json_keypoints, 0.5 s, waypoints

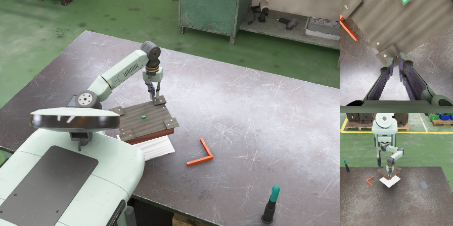R 804 69 226, -2 -6 -100, -14 99 -5, 12. Base. Camera -470 -560 1448, 67 29 -69, 39 -92 -1
{"arm": {"points": [807.0, 76.4, 346.0, 806.5, 53.7, 227.1, 802.2, 85.2, 225.4]}, "base": [0.0, 0.0, 0.000]}

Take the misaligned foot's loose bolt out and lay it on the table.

{"arm": {"points": [806.1, 78.7, 334.7, 812.7, 58.6, 215.5, 794.7, 84.9, 214.3]}}
